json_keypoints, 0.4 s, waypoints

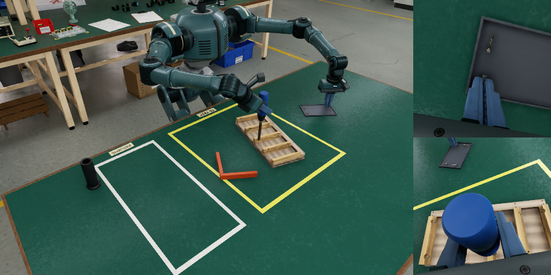R 583 -135 930, 14 76 -64, 98 -18 0, 35. L 579 322 778, 0 0 -100, -58 -81 0, 2. Base. Camera 1223 -915 1535, -63 49 -60, 62 78 -1
{"right": {"points": [566.1, -226.4, 1006.7, 555.7, -130.3, 930.4, 610.0, -140.1, 930.6]}, "left": {"points": [579.2, 322.1, 897.7, 572.7, 313.1, 777.7, 585.3, 330.8, 777.7]}, "base": [0.0, 0.0, 0.000]}

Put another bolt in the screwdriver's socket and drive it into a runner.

{"right": {"points": [567.1, -225.6, 1000.8, 572.9, -132.5, 924.5, 594.1, -136.3, 924.5]}, "left": {"points": [577.6, 314.3, 937.9, 572.1, 297.4, 818.8, 584.7, 313.2, 817.7]}, "base": [0.1, -0.1, 0.000]}
